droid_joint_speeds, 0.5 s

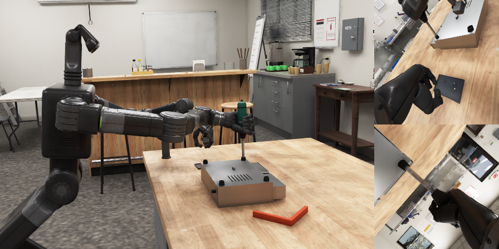R joints 86 5 -86 67 1 -75 -7, 726 -59 975, 63 -77 -9, 75 64 -20, 0, tips 36 64 103, 19 34 74, 6 33 74, -8 28 71, -20 27 70. L joints 59 44 -45 91 70 -69 -10, 572 218 840, 0 -1 -100, -74 67 -1, 4, tips 18 -33 106, 18 -61 108, 6 -43 74, -10 -40 66, -21 -39 60. Torso joints 224. Base. Camera 179 -1571 1303, 17 97 -19, 98 -18 -4

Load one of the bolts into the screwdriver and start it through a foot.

[-0.01, 0.00, 0.00, -0.01, -0.01, 0.01, 0.01, 1.00, 0.000, 0.000, 0.000, 0.000, 0.000, 0.000, 0.000, 0.000, 0.000, 0.000, 0.000, 0.000, 0.000, 0.000, 0.000, 0.00, 0.00, 0.00, 0.00, 0.00, 0.00, 0.00, 0.96, 0.000, 0.000, 0.000, 0.000, 0.000, 0.000, 0.000, 0.000, 0.000, 0.000, 0.000, 0.000, 0.000, 0.000, 0.000, 0.000, 0.000, 0.000, 0.000]
